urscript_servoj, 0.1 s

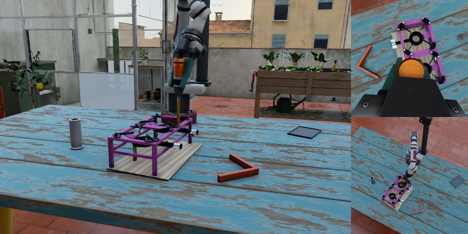R joints -24 18 101 -43 56 51, 442 106 242, 39 -20 -90, -44 -90 1, 35. Camera 1343 339 364, -94 -25 -24, -26 97 1
servoj([-0.4207, 0.3099, 1.7550, -0.7466, 0.9833, 0.8961])
rq_move(145)

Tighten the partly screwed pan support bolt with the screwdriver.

servoj([-0.4209, 0.3110, 1.7574, -0.7477, 0.9794, 0.9003])
rq_move(176)
